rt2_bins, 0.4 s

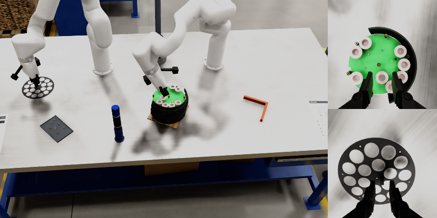R 185 -689 51, 0 0 -100, -74 -68 0, 26. L 427 -5 179, -2 39 -92, 99 13 3, 36. Camera 1558 -116 1337, -65 7 -75, 8 100 2

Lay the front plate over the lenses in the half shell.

0 129 128 114 128 128 128 179 128 128 128 128 128 128 152
